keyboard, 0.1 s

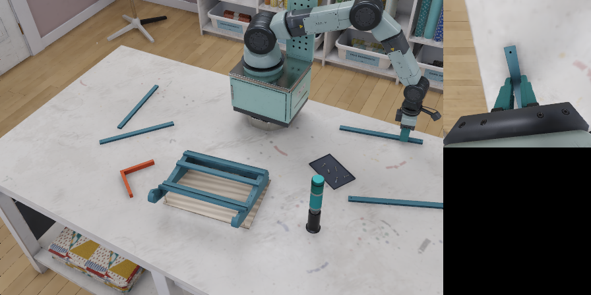R 602 1252 1309, 0 100 0, -34 0 -94, 18. Camera 1272, -5 69 72, 100 7 0

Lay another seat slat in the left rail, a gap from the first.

> a4 r8 s2 x18
